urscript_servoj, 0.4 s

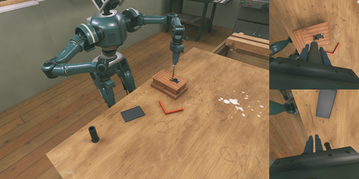R joints 50 73 -51 121 -99 95 -46, 371 -330 202, 1 0 -100, 100 0 1, 9. L joints 90 38 -84 90 -90 96 -67, 506 182 270, 0 -1 -100, 87 -49 0, 35. Torso joints 426. Base. Camera 1065 -764 905, -55 53 -65, 72 70 -5
servoj([0.8714, 1.2769, -0.8888, 2.1099, -1.7317, 1.6658, -0.8104]) # right
rq_move(235) # right
servoj([1.5741, 0.6671, -1.4613, 1.5721, -1.5657, 1.6807, -1.1715]) # left
rq_move(173) # left
set_torso([0.426])
set_base([0.000, 0.000, 0.0000])

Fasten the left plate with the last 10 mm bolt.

servoj([0.8710, 1.2777, -0.8887, 2.1105, -1.7316, 1.6651, -0.8105]) # right
rq_move(234) # right
servoj([1.5662, 0.6725, -1.4638, 1.5807, -1.5708, 1.6729, -1.1691]) # left
rq_move(254) # left
